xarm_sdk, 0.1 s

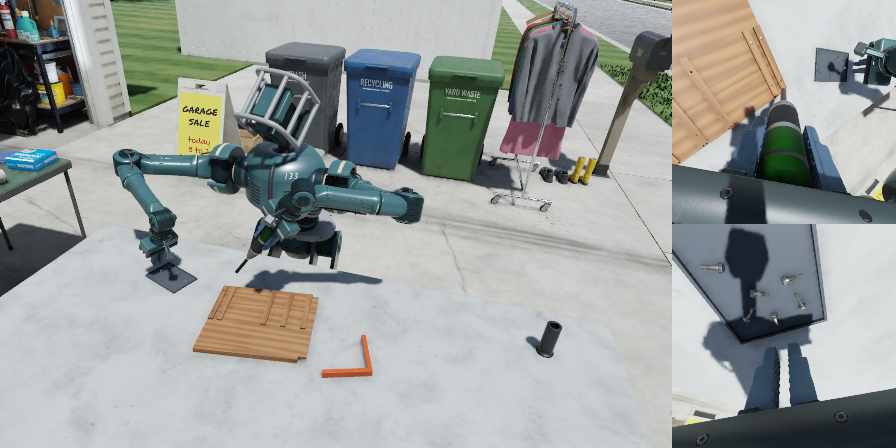R 338 -342 43, -17 -39 -91, 91 -40 0, 10. L 389 75 242, 0 -57 -82, -47 -72 50, 35. Base. Camera 1360 533 930, -83 -21 -51, -27 96 4
right.set_servo_cartesian([338.2, -342.4, 42.8, 179.9, 24.9, 66.1])
right.set_gripper_position(77)
left.set_servo_cartesian([388.7, 75.1, 241.8, 148.4, -15.7, -23.6])
left.set_gripper_position(270)
base.move(0.0, 0.0, 0.0)

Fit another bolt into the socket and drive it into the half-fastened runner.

right.set_servo_cartesian([338.7, -340.3, 39.8, 179.9, 24.9, 64.6])
left.set_servo_cartesian([388.3, 75.4, 242.9, 148.3, -15.8, -23.6])
left.set_gripper_position(0)
base.move(-0.1, 0.0, 0.0)
